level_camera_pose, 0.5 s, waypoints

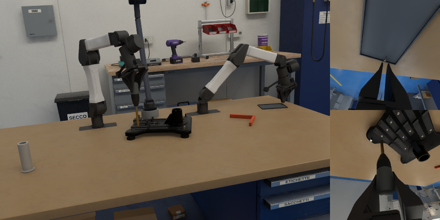R -157 265 1385, 32 89 -33, 67 3 74, 37. L 672 462 1776, 30 95 5, -16 0 99, 11. Camera 1251, -2 26 97, 100 6 0
R461566596532589467567503574037 L668616694530595505484500599011

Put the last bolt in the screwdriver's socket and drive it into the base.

R470558598540567438584500554027
